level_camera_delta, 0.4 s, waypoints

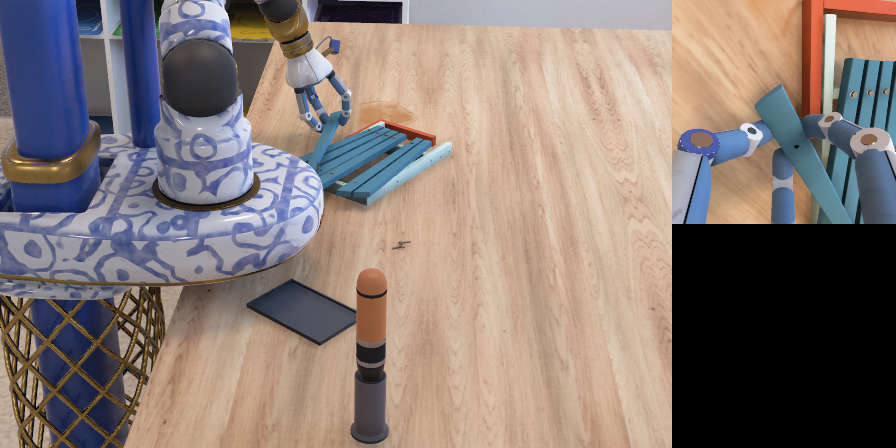R -14 859 1967, 36 93 -4, 34 -17 -93, 23, tips 0 -17 145, 21 12 147, -15 8 146. Base. Camera 903, 0 48 88, 100 0 0

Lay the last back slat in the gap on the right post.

R489500501500493500485t501504498i479490490m511502497 B500500500
